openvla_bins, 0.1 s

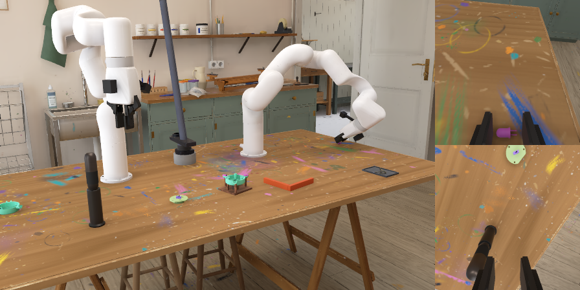R -268 -73 1197, 2 97 24, 82 12 -56, 28. L 629 -36 2105, -38 41 83, 84 -21 49, 32. Camera 516, -3 -97 -24

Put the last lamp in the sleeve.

128 128 128 128 128 128 80 128 131 128 128 128 128 93
